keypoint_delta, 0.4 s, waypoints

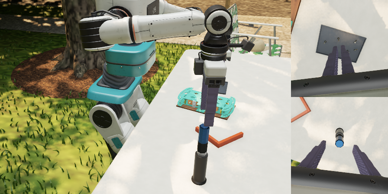R 166 408 666, -1 100 0, -7 0 -100, 76. L 377 604 1336, 0 100 0, -10 0 100, 9. Base. Camera 658, -1 47 88, 100 1 0

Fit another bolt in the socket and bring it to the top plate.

R498527500500500478506501525 L500500500500500504500500496 B500500500
